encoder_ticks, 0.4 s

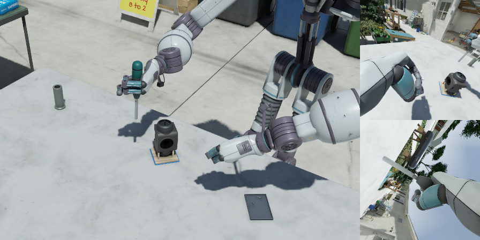R joints 37 33 -43 104 -33 -36 -15, 815 -166 318, 89 -46 0, 46 89 5, 0, tips 47 73 130, 29 47 85, 8 46 84. L joints 84 61 -107 100 104 -11 30, 666 200 187, -8 -69 -72, -100 9 3, 0, tips 24 -50 133, 28 -66 135, 9 -56 79. Torso joints 564. Base. Camera 1482 913 1112, -54 -59 -60, -76 64 5
2469,2425,1563,3227,1677,1643,1873,0,47,73,130,29,47,85,8,46,84,3004,2746,833,3182,3233,1927,2384,0,24,-50,133,28,-66,135,9,-56,79,564,0,0,2048

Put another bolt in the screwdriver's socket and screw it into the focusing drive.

2508,2395,1503,3236,1716,1650,1842,0,47,77,128,30,56,73,8,54,74,2764,2724,1110,3127,3535,1889,2095,0,25,-54,131,28,-62,133,9,-56,79,563,0,0,2048
